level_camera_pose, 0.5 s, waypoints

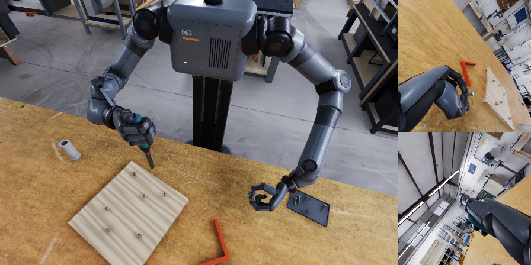R -91 338 326, 98 -22 5, 4 -8 -100, 0, tips 68 94 79, 25 51 88, 6 46 84, -13 43 80. L 193 693 284, -96 18 22, 13 -43 90, 0, tips 17 -39 107, 24 -52 109, 6 -44 70, -13 -41 62. Base. Camera 1542, 1 76 65, 100 -2 0
R477584332598478505504492400000t500500500i500500500m500500500r500500500 L548673321404518522513457590000t500500500i500500500m500500500r500500500 B500500500

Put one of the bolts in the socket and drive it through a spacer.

R483584329t498501501i500498495m500499495r500499495 L524671323400503497496457590000t501497499i500505497
